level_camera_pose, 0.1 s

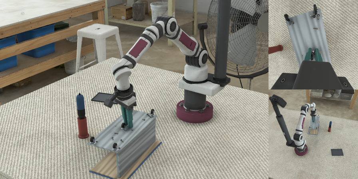R -47 745 1347, 6 98 21, 67 12 -73, 13. Camera 887, -1 41 91, 100 3 0
R488686587506598521567512427013

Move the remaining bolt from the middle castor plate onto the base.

R488686587506598521567512427010
